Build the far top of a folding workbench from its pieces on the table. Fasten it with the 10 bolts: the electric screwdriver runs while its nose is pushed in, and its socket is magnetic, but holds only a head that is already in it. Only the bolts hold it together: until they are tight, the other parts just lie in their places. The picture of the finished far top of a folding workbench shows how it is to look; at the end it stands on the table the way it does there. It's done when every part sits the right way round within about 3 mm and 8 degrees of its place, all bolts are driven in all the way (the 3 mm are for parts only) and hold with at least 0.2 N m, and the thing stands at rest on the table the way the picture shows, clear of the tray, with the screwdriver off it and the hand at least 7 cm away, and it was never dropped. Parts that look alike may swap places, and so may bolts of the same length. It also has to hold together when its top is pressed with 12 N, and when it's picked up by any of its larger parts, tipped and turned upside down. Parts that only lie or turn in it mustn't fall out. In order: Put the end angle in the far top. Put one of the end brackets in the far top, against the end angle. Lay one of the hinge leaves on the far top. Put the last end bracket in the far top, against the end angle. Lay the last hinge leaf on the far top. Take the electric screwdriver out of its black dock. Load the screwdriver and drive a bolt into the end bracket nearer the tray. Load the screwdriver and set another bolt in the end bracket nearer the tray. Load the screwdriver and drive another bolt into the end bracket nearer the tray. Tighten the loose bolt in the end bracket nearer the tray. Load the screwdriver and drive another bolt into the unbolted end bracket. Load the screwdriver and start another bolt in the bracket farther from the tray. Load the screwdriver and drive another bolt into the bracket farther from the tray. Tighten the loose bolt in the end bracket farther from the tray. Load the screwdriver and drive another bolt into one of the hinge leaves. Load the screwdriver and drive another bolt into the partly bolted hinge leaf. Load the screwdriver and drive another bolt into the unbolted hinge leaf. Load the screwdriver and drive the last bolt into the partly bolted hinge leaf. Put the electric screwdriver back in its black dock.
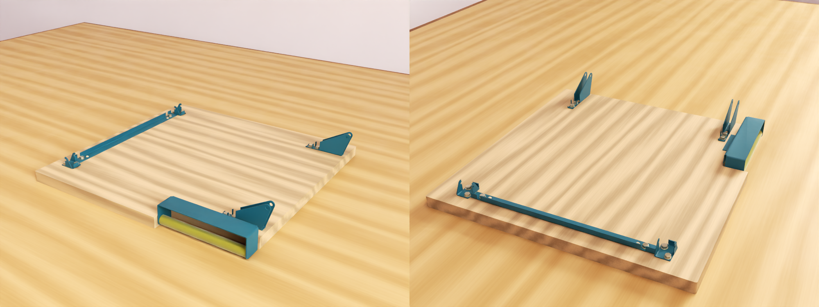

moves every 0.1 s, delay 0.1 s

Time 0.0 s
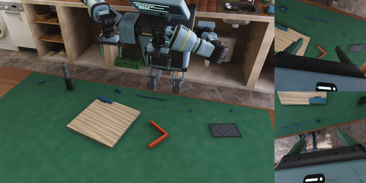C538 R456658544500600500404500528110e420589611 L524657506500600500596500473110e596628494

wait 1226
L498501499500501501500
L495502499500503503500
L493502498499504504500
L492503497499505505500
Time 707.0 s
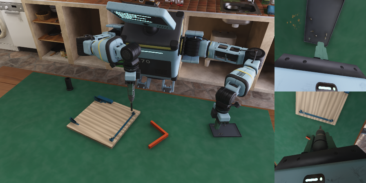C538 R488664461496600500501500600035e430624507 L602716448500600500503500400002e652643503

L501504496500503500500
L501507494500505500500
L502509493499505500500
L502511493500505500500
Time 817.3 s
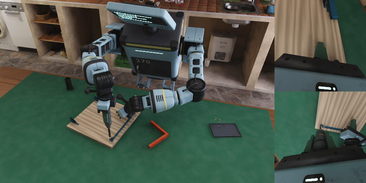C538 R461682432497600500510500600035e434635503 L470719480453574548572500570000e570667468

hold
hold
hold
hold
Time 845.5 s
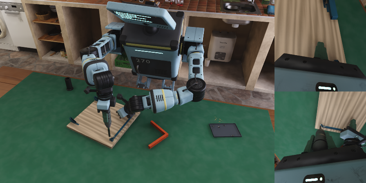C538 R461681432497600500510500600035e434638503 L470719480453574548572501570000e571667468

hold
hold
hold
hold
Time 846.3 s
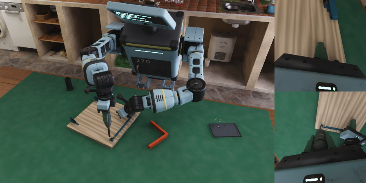C538 R461681432497600500510500600035e435638503 L470719480453574548572501570000e571667468

R504503501
R505504501
R506505501
R506505501
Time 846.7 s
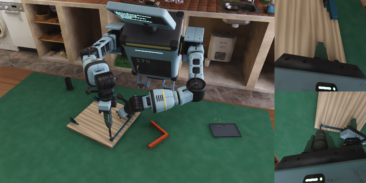C538 R462683432497600500510500600035e435639503 L470719480453574548572501570000e571667468

R504504500
R501504500
R500506500
R500506500
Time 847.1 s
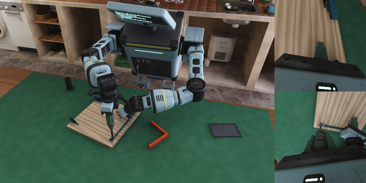C538 R464685432497600500510500600035e435640503 L470719480453574548572501570000e571667468

R500505500
R499504501
hold
R500500500
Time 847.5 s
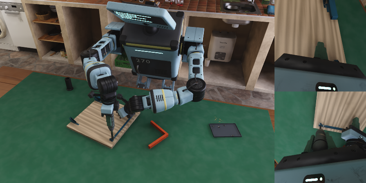C538 R464688433497600500510500600035e434642503 L470719480453574548572501570000e571667468

R500500500
hold
hold
hold
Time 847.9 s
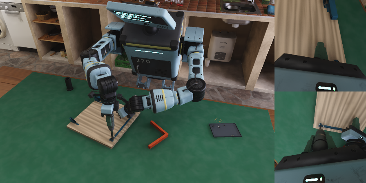C538 R464688433497600500510500600035e434642503 L470719480453574547572501570000e571667468

hold
hold
hold
hold
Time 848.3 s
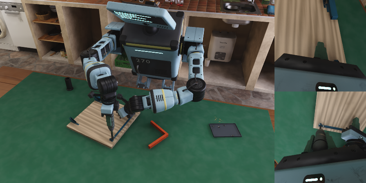C538 R464688433497600500510500600035e434642503 L470719480453574547572501570000e571667468

R501500500
R501500499
R501500499
hold
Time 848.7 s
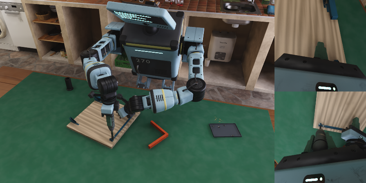C538 R464688433497600500510500600035e435642503 L470719480453574547572501570000e571667468

hold
hold
hold
hold
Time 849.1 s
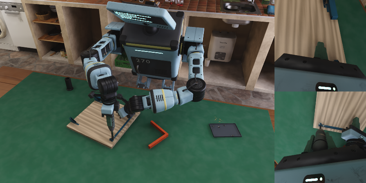C538 R464688433497600500510500600035e435642503 L470719480453574547572501570000e571667468

hold
hold
hold
hold
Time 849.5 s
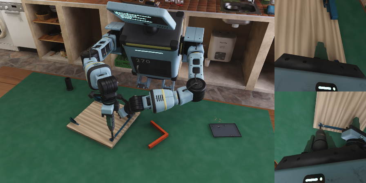C538 R464688433497600500510500600035e435642503 L470719480453574547572501570000e571667468

hold
hold
hold
hold
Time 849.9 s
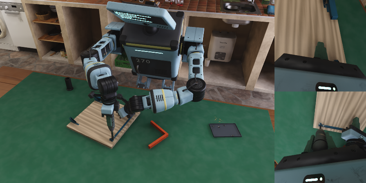C538 R464688433497600500510500600035e435642503 L470719480453574547572501570000e571667468

R500500500
R500502500
R499503500
R499504500
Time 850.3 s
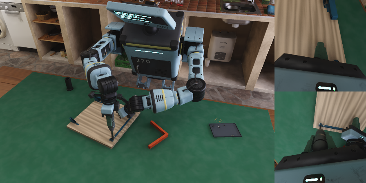C538 R464688433497600500510500600035e435642503 L470719480453574547572501570000e571667468

hold
R500503499
hold
R500504500
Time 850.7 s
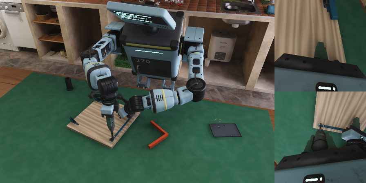C538 R464689433497600500510500600035e435642503 L470719480453574547572501570000e571667468

hold
R499504500
hold
R499504499
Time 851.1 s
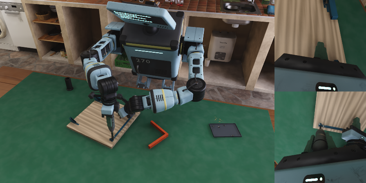C538 R464689433497600500510500600035e434643503 L470719480453574547572501570000e571667468

hold
R500504500
R500504500
hold
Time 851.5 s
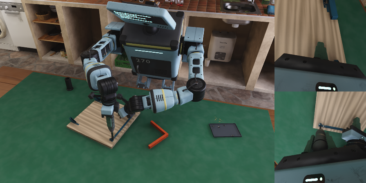C538 R464689433497600500510500600035e434643503 L470719480453574547572501570000e571667468

R499505499
hold
hold
hold
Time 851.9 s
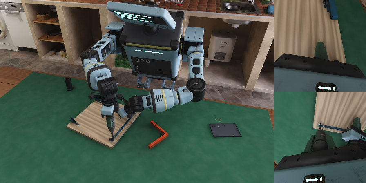C538 R464690433497600500510500600035e435643503 L470719480453574547571501570000e571667468

hold
R500504500
hold
hold
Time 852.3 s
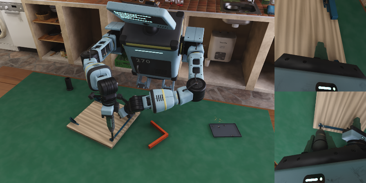C538 R464690433497600500510500600035e434643503 L470719480453574547571501570000e571667468

R499505499
hold
hold
hold
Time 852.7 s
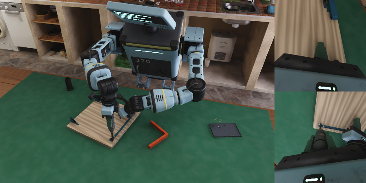C538 R464690433497600500509500600035e434643503 L470719480453574547571501570000e571667468

hold
hold
hold
R500505500
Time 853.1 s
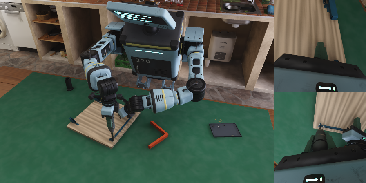C538 R464690433497600500510500600035e435643503 L470719480453574547571501570000e571667468

hold
hold
hold
hold
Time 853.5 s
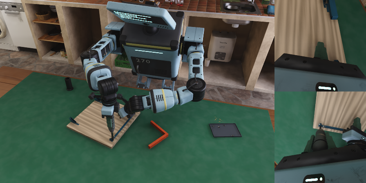C538 R464690433497600500510500600035e434643503 L470719480453574547571501570000e571667468

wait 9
R499503500
R500501500
R500496499
R499492499
R499487499
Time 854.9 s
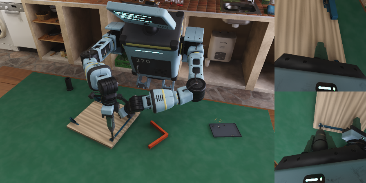C538 R464689433497600500510500600035e435642503 L470719480453574547572501570000e571667468

R500481499
R501484500
R500488501
R500492501
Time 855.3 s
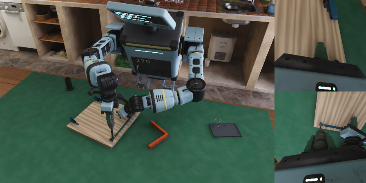C538 R464683432497600500510500600035e436639502 L470719480453574547572501570000e571667468

R500495500
hold
hold
hold
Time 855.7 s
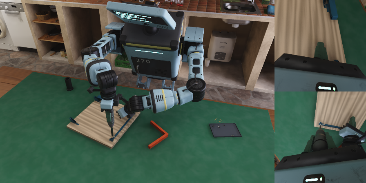C538 R464681433497600500510500600035e436638503 L470719480453574548572501570000e571667468

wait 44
L500504501500500499514
L500500501500500499512
L501495502
R500498501 L501482501
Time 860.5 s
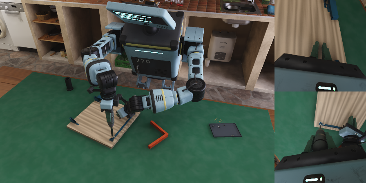C538 R464681433497600500510500600035e436638503 L470719480453575547572500570012e570667468

L502471499500499500500e504481495
R502497503 L510474498502496497500
R505495506 L520482497503492493500
R512490513500499500500 L531491495505487488500
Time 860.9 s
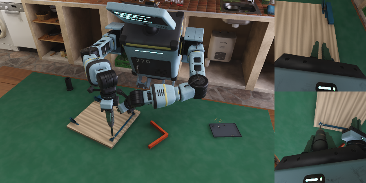C538 R464681433497600500510500600035e435638503 L472710480453575547569498572012e573660466

R518485522500498500500 L540497494507481484500
R525481528500497500500 L547501493507477483500
R530479532501497500500e494484505 L551501492507476482500e540479501
R532478533501497500500e497478505 L553502491507475482500
